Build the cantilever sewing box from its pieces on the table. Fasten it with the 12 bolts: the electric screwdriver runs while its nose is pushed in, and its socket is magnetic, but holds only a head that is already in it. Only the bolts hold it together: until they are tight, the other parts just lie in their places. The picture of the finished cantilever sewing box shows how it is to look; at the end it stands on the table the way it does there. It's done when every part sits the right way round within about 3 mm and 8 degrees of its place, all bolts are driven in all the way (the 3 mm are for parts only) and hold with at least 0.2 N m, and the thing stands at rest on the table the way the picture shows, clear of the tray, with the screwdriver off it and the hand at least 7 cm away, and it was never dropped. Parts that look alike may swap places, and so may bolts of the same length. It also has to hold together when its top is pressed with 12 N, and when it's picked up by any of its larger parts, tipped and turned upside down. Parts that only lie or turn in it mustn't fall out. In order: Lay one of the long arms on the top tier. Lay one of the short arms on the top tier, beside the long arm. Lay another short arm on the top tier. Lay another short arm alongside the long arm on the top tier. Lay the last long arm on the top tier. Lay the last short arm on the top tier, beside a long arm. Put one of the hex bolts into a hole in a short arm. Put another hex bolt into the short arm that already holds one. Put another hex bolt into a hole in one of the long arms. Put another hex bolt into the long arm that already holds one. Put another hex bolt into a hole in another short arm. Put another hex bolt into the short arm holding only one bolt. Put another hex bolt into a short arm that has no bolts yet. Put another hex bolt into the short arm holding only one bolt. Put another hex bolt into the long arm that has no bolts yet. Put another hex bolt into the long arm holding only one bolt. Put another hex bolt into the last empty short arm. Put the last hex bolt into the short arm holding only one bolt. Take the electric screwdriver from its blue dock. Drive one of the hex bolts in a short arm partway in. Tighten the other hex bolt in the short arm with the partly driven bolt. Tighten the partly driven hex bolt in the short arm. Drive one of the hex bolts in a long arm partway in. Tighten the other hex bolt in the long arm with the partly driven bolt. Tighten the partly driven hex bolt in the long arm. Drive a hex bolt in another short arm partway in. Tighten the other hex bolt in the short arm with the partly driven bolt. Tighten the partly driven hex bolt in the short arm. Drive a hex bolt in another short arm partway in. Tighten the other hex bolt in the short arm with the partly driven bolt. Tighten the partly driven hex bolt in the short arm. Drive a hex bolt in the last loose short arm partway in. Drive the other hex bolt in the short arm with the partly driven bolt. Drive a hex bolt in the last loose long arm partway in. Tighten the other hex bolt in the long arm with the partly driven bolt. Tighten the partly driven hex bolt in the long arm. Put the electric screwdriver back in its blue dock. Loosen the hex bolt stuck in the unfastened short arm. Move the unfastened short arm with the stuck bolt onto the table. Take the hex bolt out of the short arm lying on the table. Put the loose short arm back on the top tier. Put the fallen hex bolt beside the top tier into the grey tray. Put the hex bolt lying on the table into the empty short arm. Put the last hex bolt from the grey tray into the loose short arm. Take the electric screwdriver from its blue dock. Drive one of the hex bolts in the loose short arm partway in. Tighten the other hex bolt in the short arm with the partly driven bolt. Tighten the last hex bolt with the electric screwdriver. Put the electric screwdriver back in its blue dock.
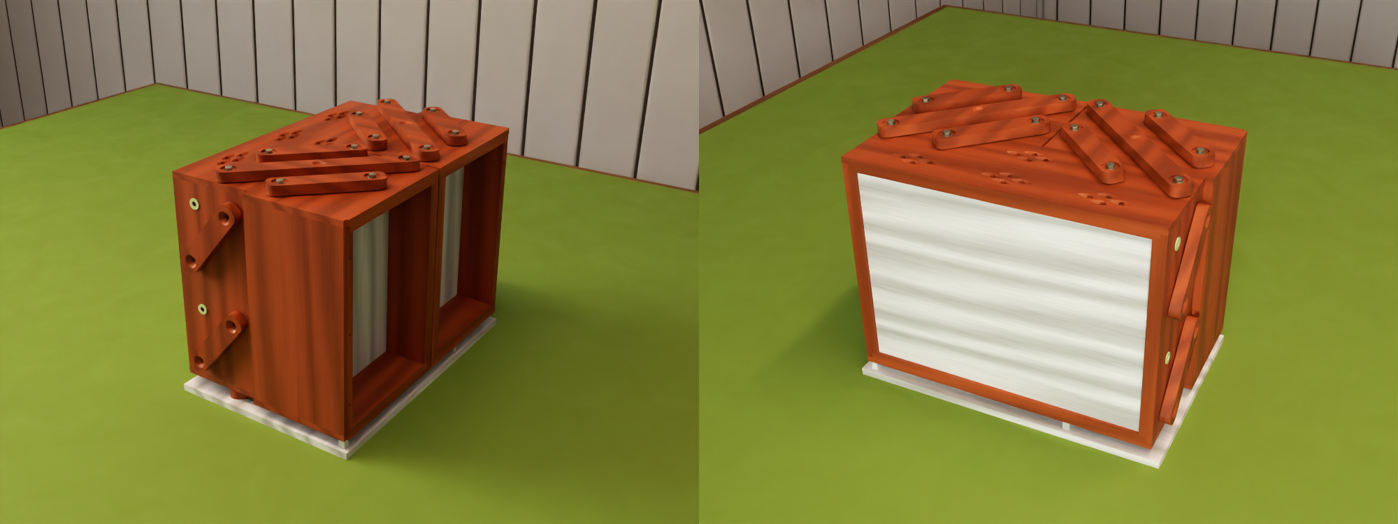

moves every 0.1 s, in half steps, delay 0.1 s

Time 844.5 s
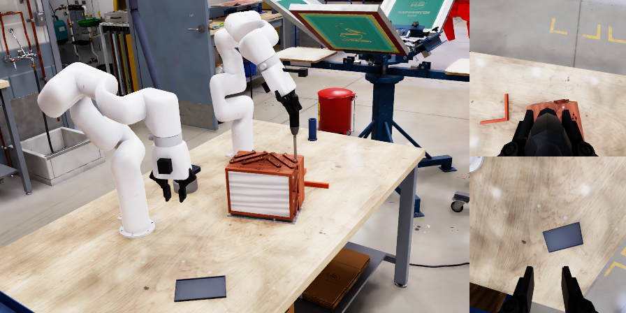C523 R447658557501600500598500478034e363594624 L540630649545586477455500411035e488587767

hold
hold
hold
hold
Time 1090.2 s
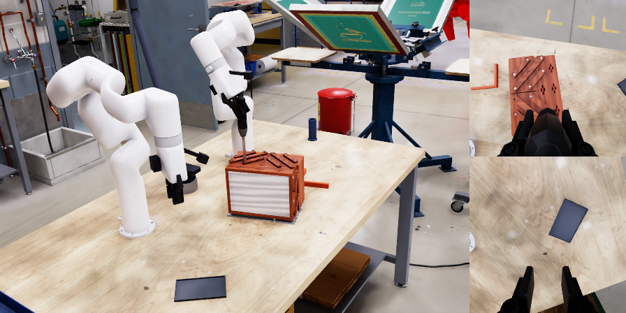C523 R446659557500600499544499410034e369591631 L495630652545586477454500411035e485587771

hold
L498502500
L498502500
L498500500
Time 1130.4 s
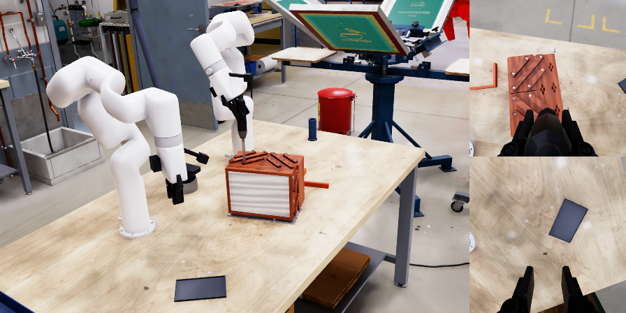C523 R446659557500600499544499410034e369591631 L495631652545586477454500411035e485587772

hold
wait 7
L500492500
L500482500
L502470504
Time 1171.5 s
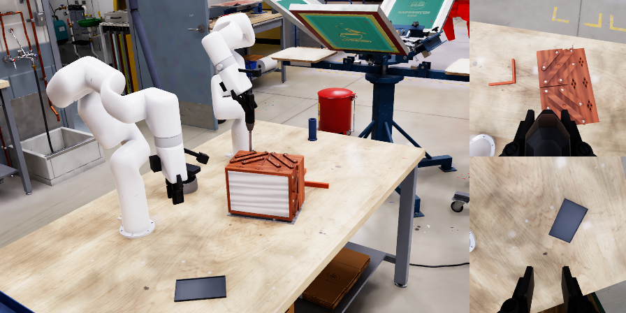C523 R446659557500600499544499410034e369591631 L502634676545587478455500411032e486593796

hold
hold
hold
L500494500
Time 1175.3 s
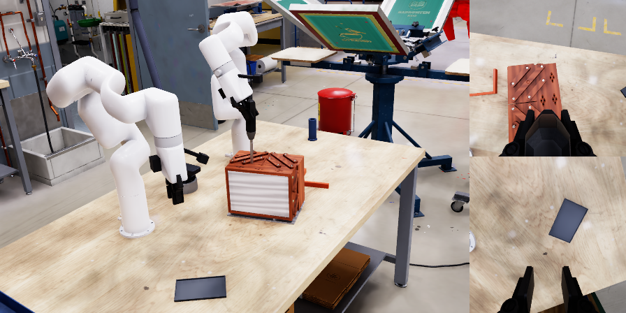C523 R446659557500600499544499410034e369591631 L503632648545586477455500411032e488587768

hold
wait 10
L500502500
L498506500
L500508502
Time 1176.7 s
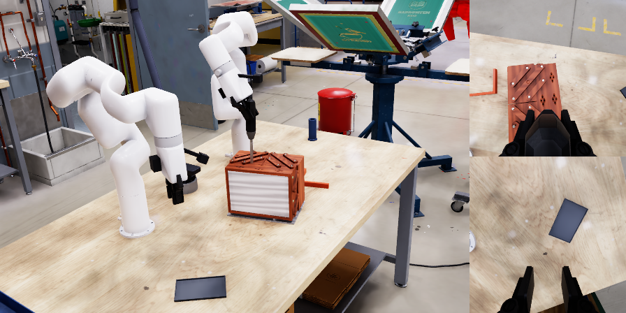C523 R446659557500600499544499410034e369591631 L502632648545586477455500411032e488587768

L498506502
L500502500
L500504500
L500504500
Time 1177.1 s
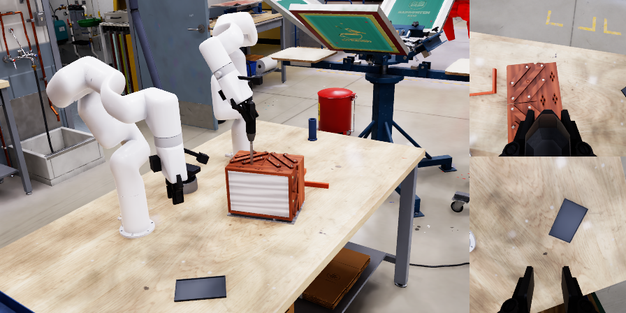C523 R446659557500600499544499410034e369591631 L502634649545586477455500411032e488587769

L500504500
L500506500
hold
hold
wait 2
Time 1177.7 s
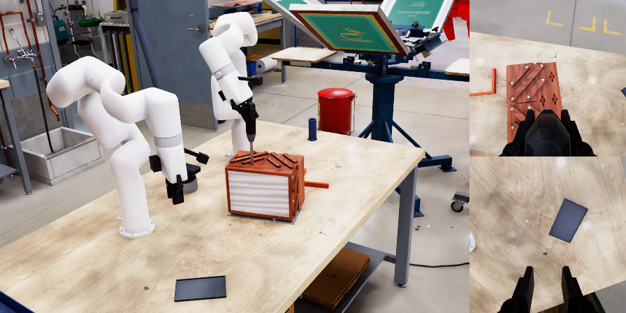C523 R446659557500600499544499410034e369591631 L502634649545586477455500411032e488587769

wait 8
L500504500
hold
hold
L500504500
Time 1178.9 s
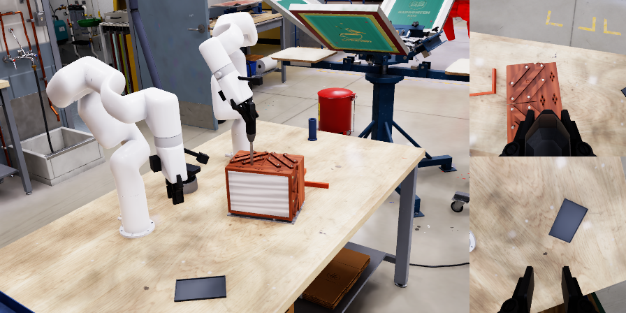C523 R446659557500600499544499410034e369591631 L502634649545586477455500411032e488587769

hold
hold
hold
hold
hold
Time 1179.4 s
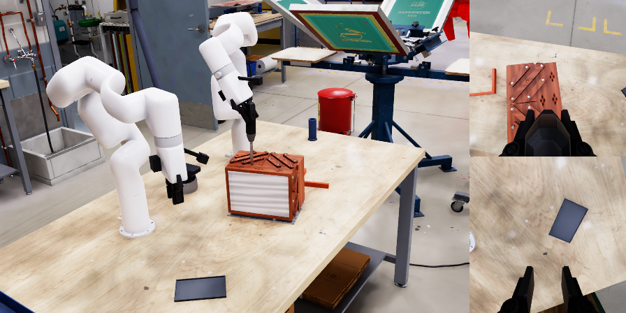C523 R446659557500600499544499410034e369591631 L502634649545586477455500411032e488587769

hold
hold
hold
L500502500
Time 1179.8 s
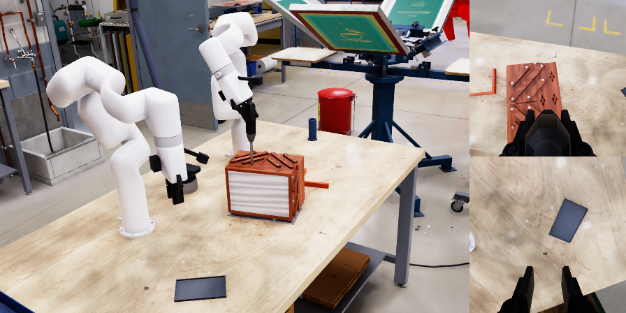C523 R446659557500600499544499410034e369591631 L502634649545586477455500411032e488587769

hold
hold
hold
hold
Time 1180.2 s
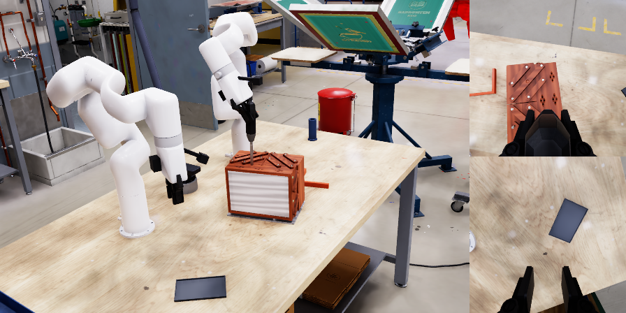C523 R446659557500600499544499410034e369591631 L502634648545586477455500411032e488587769

hold
hold
hold
hold
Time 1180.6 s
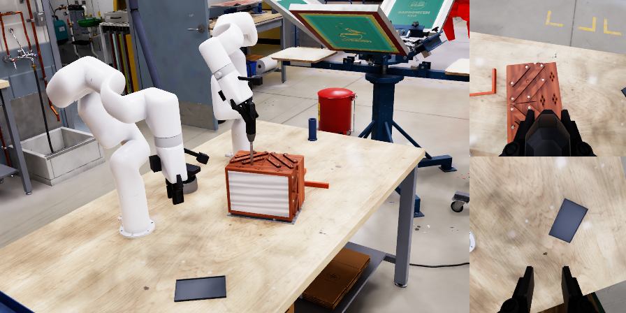C523 R446659557500600499544499410034e369591631 L502634648546586477455500411032e488587769

hold
hold
hold
hold
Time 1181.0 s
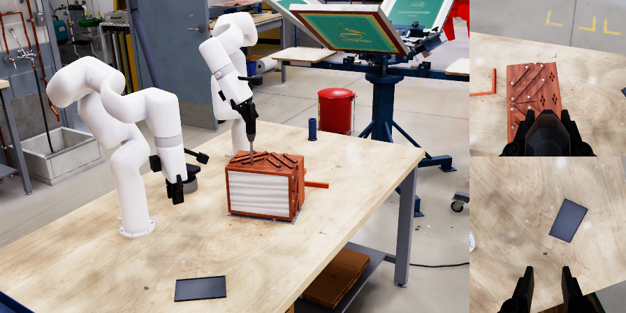C523 R446659557500600499544499410034e369591631 L502634648546586477455500411032e488587769

L500500500
hold
hold
hold
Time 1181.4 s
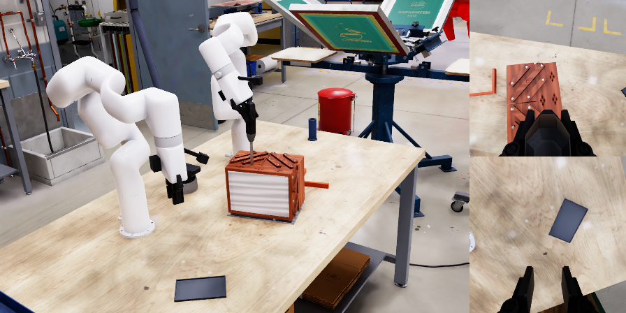C523 R446659557500600499544499410034e369591631 L502634649546586477455500411032e488587769

hold
hold
hold
hold
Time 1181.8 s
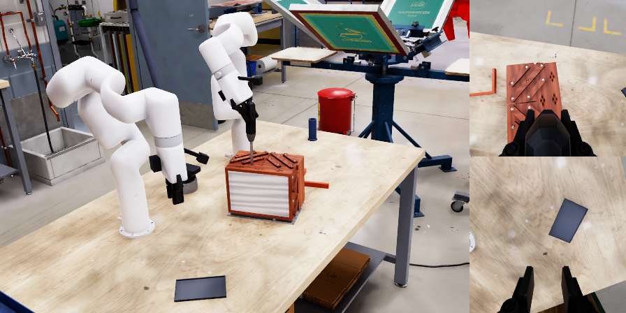C523 R446659557500600499544499410034e369591631 L502634649545586477455500411032e488587769

hold
Le492500501
hold
L500498500
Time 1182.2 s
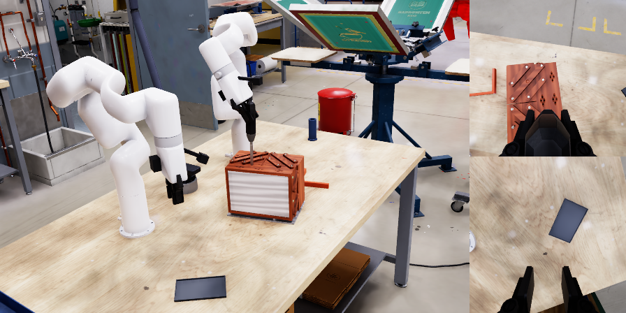C523 R446659557500600499544499410034e369591631 L502634648545586477455500411032e488587769

L500490500
L500480502
L500468500
L500464502
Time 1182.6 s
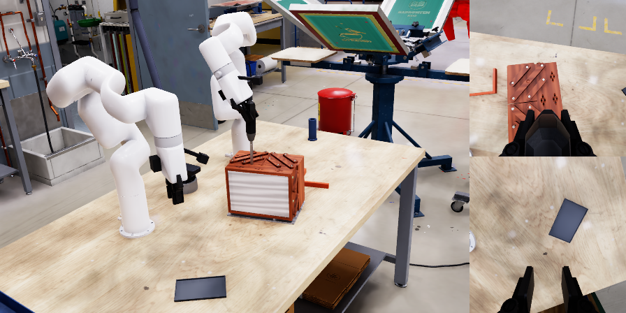C523 R446659557500600499544499410034e369591631 L502633649545586478455501411032e487587769

L501468510
L500470526
L501474556
L502482580
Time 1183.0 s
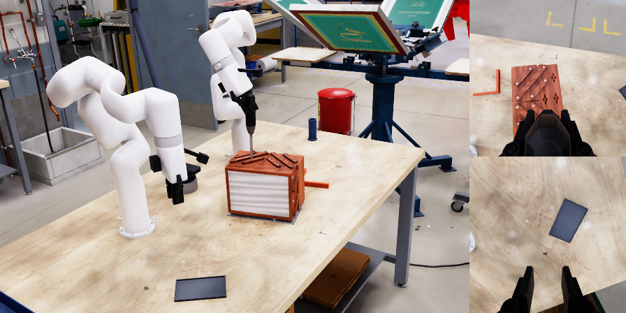C523 R446659557500600499544499410034e369591631 L503627651545586478455501411032e487587771

L505490592
L505494592
L503496570502500500500
L501498548
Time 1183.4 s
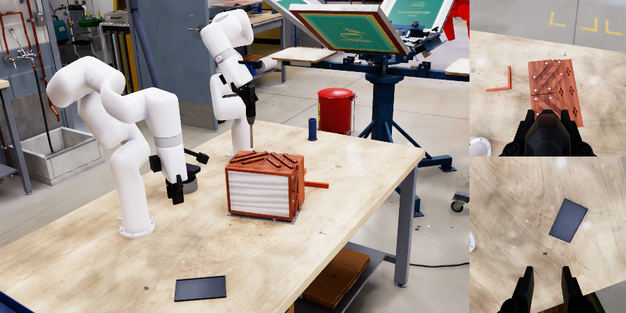C523 R446659557500600499544499410034e369591631 L503624668545586477454500411032e484590788

L500498524
hold
hold
L498498498
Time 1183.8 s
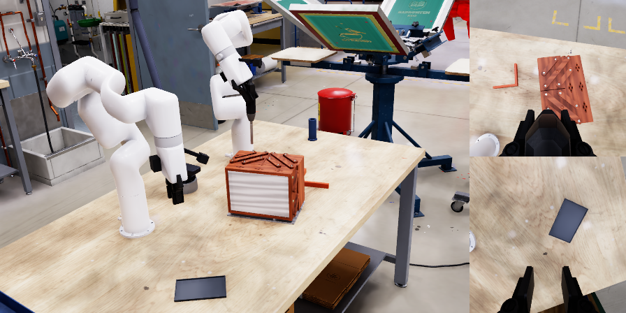C523 R446659557500600499544499410034e369591631 L504624675545586478454501411032e484593793

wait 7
L500498500
hold
hold
hold
hold
hold
hold
L502504500
L504510498
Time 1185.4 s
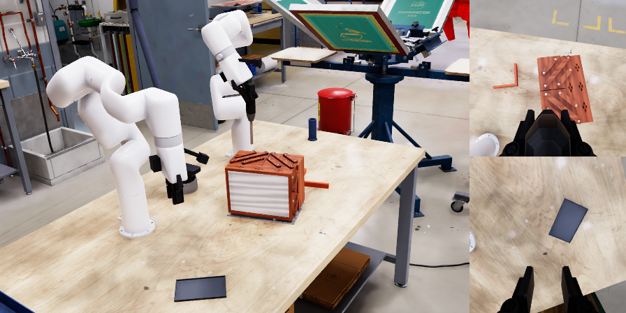C523 R446659557500600499544499410034e369591631 L503624675545586478454501411032e484593793

L506518495
L504520496
L504520498
L502514500
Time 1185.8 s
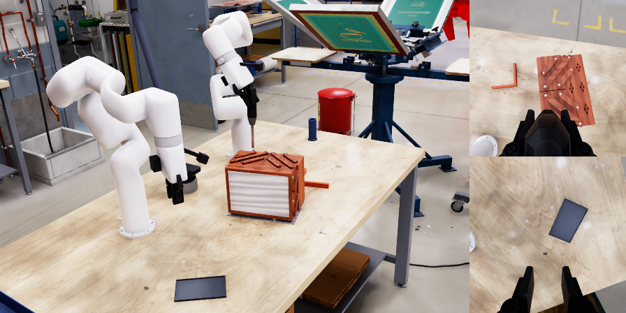C523 R446659557500600499544499410034e369591631 L504629674545586478455501411032e484592793

L500510500
L498510500
L498506500
hold
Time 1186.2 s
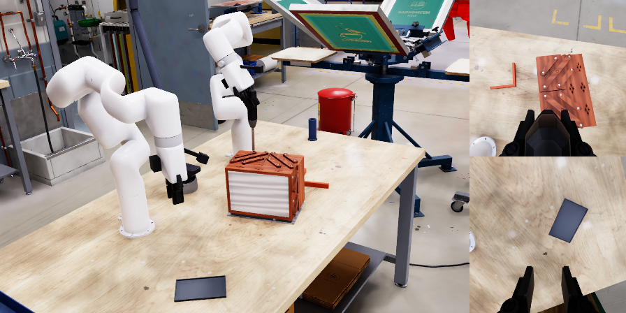C523 R446659557500600499544499410034e369591631 L504630674546586478455501411032e484593793

hold
hold
hold
L500504500
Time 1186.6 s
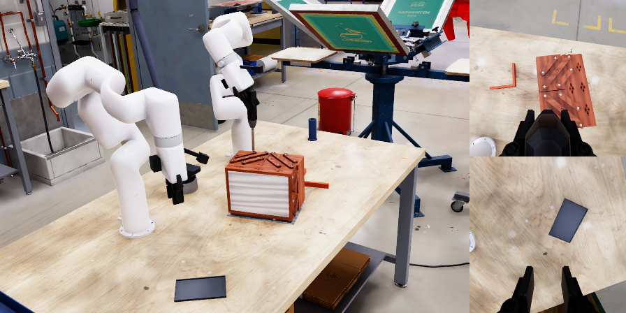C523 R446659557500600499544499410034e369591631 L504630674546586477454501411032e484593794

hold
hold
L500504502
hold
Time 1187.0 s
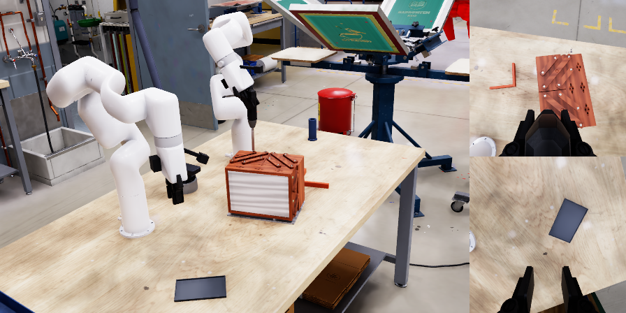C523 R446659557500600499544499410034e369591631 L504630674546586477454501411032e484593794

hold
L502502500
hold
hold
hold
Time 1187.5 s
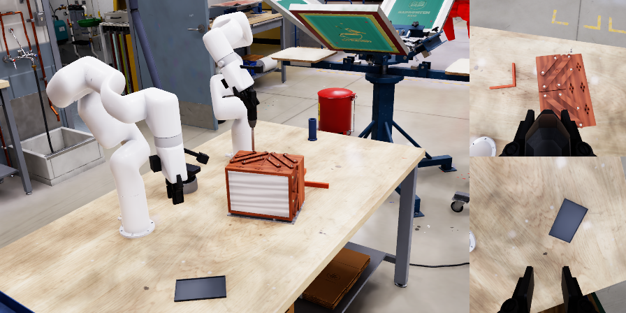C523 R446659557500600499544499410034e369591631 L504630674545586477454501411032e484593794

hold
hold
hold
hold
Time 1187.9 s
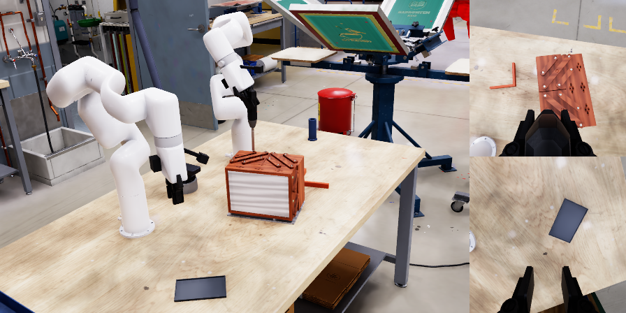C523 R446659557500600499544499410034e369591631 L504630674545586477454501411032e484593794

hold
Le512498501
hold
hold
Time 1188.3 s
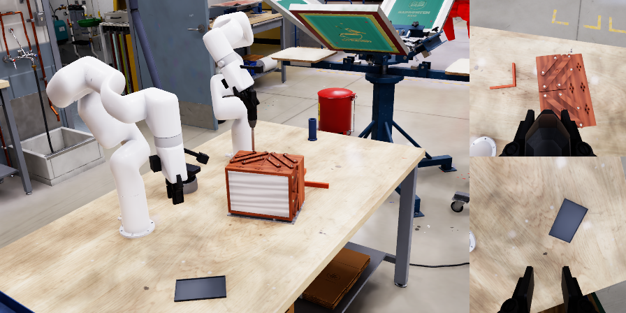C523 R446659557500600499544499410034e369591631 L504630674546586477454501411032e485593794

hold
hold
L500500500
hold
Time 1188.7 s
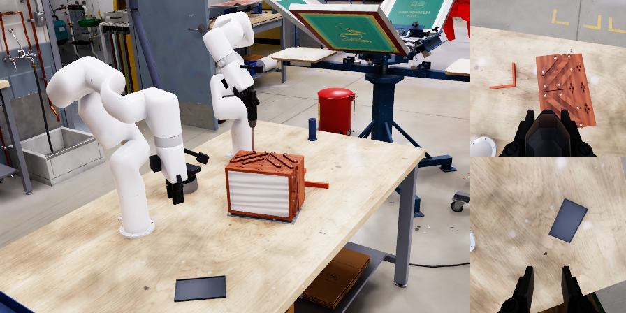C523 R446659557500600499544499410034e369591631 L504630674545586477454501411032e485593793

hold
hold
hold
hold
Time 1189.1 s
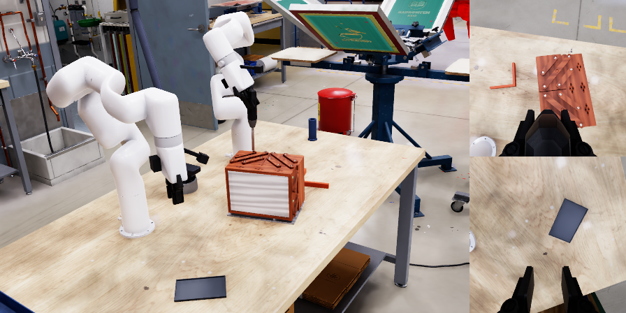C523 R446659557500600499544499410034e369591631 L504630674545586477454501411032e485592793

hold
hold
hold
hold
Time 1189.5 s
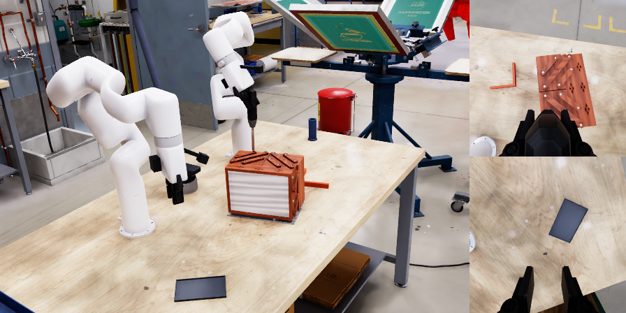C523 R446659557500600499544499410034e369591631 L504630674545586478454501411032e485592793

hold
L500500502
L500500504
L500502504
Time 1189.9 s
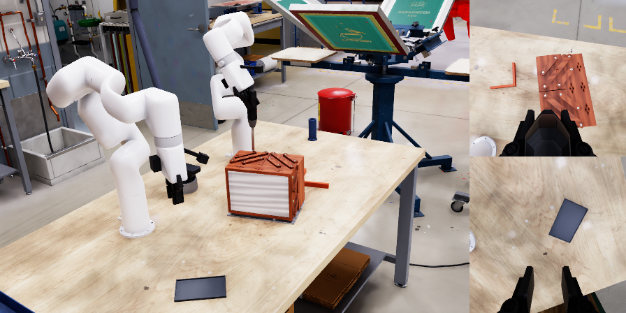C523 R446659557500600499544499410034e369591631 L504630674545586478455501411032e485593793

L500500504
L502500502
L504500502
L504502498
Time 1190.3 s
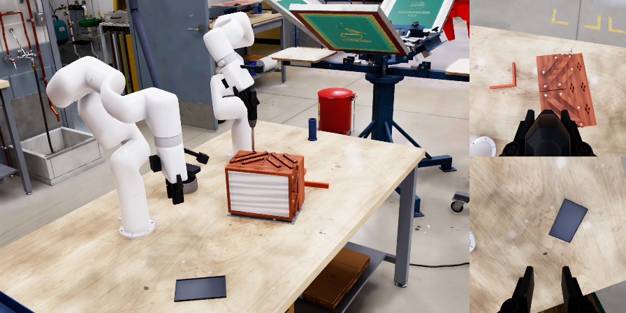C523 R446659557500600499544499410034e369591631 L505630674545586477454500411032e485593794

hold
hold
L500502498
L498502498
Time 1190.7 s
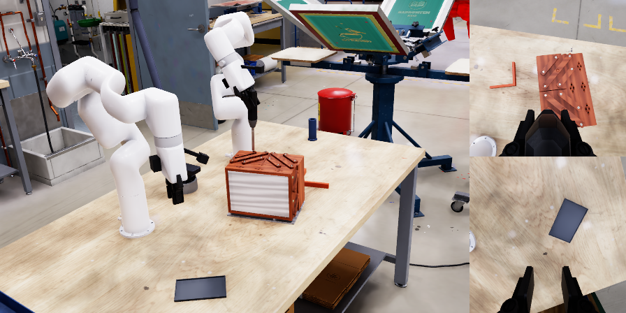C523 R446659557500600499544499410034e369591631 L505630674545587478454500411032e485593794

hold
L498500500
L500500502
hold
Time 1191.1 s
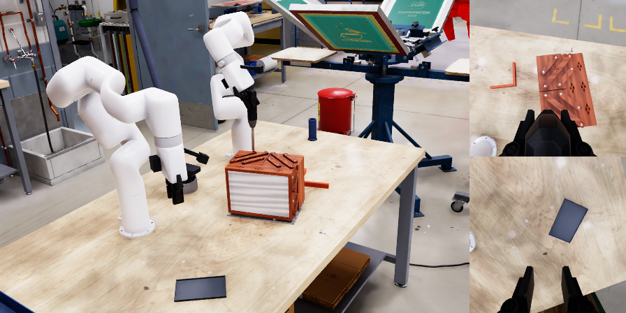C523 R446659557500600499544499410034e369591631 L504630674545586478455501411032e485593793

hold
hold
L502500500
hold
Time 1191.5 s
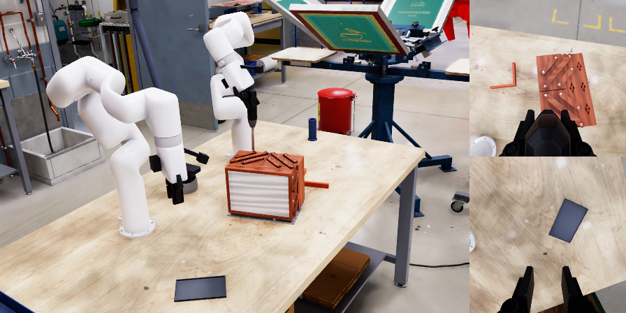C523 R446659557500600499544499410034e369591631 L504630674545586477454501411032e485593794

hold
hold
hold
hold
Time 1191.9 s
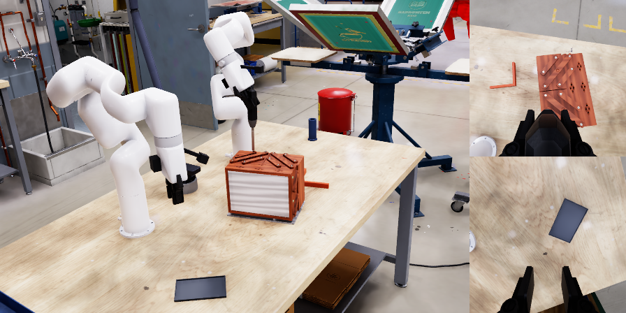C523 R446659557500600499544499410034e369591631 L505630674545586477454500411032e485593794

hold
hold
L500502502
L500502504
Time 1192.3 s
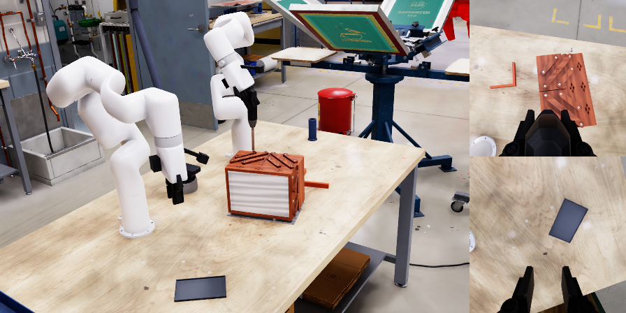C523 R446659557500600499544499410034e369591631 L505630674545586477454500411032e485593794

L502502502
L504502500
L504502496
L502502496
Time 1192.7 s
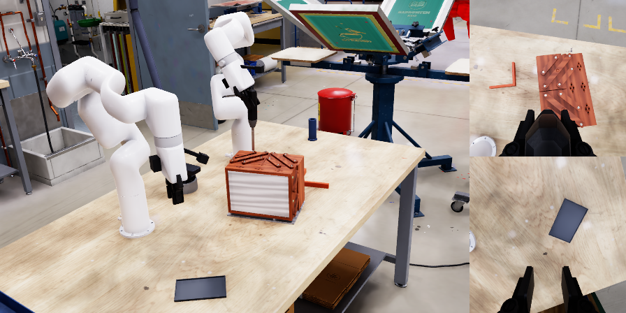C523 R446659557500600499544499410034e369591631 L505630674545587477454500411032e485593794

L500502496
L498500498
L496500498
L496500500
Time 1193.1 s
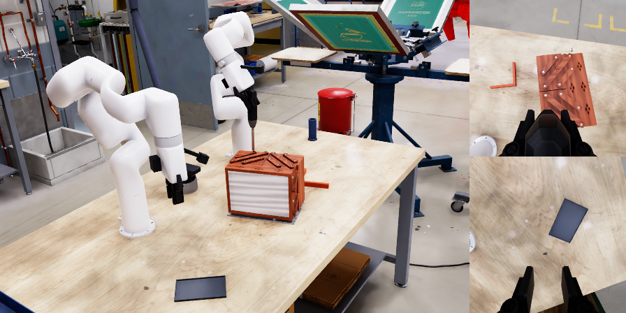C523 R446659557500600499544499410034e369591631 L505630674545587478455501411032e485592793

L498500502
L500500504
L502502504
L504502502
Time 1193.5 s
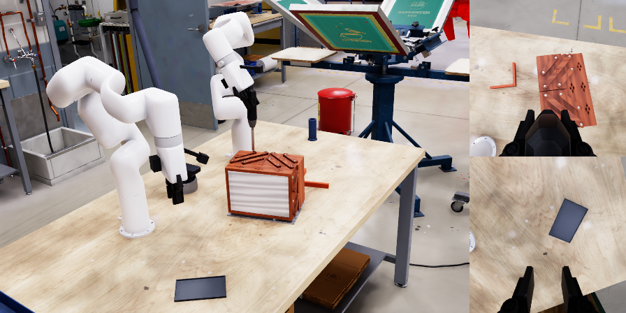C523 R446659557500600499544499410034e369591631 L504630674545586477455501411032e485593794

hold
hold
L500500498
hold
